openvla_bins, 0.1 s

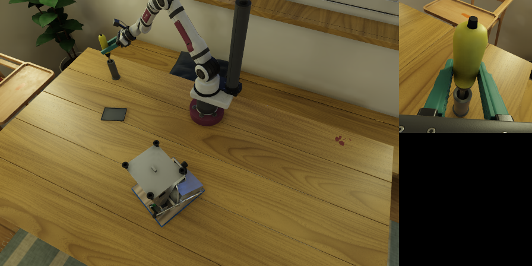R -470 -414 1319, -87 34 34, -10 -82 56, 33. Camera 1054, -1 -56 -83

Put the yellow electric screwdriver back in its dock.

128 133 135 128 128 128 0
